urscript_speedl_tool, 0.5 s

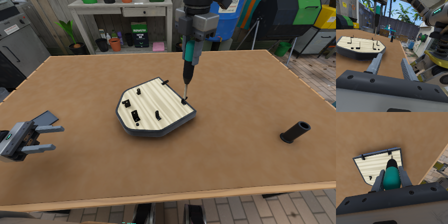R 71 208 399, 1 100 0, 60 0 -80, 36. L -347 354 194, 99 0 11, 11 -2 -99, 53. Base. Head 4 50. Camera 487, 0 77 64, 100 0 0

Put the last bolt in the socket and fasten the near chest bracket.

speedl(in_tool([0.019, -0.008, 0.044, -0.01, -0.01, 0.08]), a=5) # right
rq_move(196) # right
speedl(in_tool([0.012, -0.013, -0.130, 0.00, -0.01, 0.00]), a=5) # left
rq_move(123) # left
set_base([0.000, 0.000, 0.000])
set_head([0.00, 0.00])
